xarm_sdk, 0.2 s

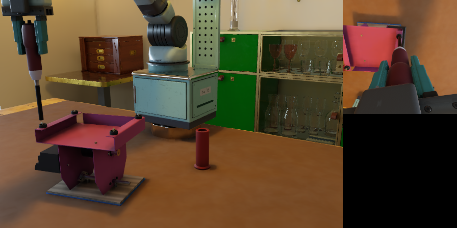R 589 15 362, 0 0 -100, 51 -86 0, 36. Camera 1062 734 417, -79 -56 -26, -57 82 -2
arm.set_servo_cartesian([589.2, 14.6, 362.0, 180.0, 0.0, 30.5])
arm.set_gripper_position(329)

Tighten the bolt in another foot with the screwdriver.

arm.set_servo_cartesian([590.3, 14.0, 360.1, 180.0, 0.0, 30.5])
arm.set_gripper_position(244)
